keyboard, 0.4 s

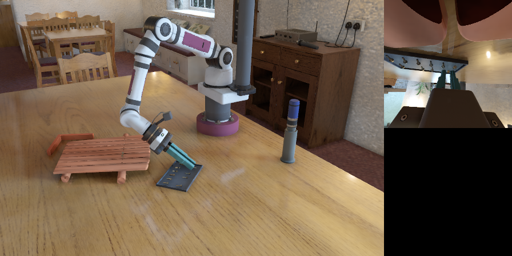R -11 533 912, 77 61 -18, 23 0 97, 10. Camera 550, -1 41 91, 100 1 0

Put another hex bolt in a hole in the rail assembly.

> d1 x10
